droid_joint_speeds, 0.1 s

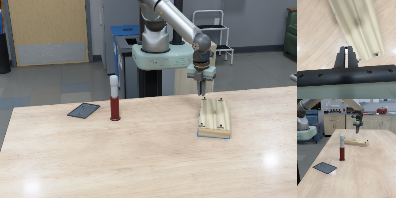R joints 25 56 50 89 -39 60 -107, 594 86 153, -10 9 -99, 62 78 1, 6. Torso joints 564. Base. Camera 2040 -420 771, -90 17 -39, 19 98 0

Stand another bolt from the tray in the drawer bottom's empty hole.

[-0.02, 0.28, -0.02, -0.06, -0.21, -0.09, 0.03, 1.00, -0.004, 0.000, 0.000, 0.00]
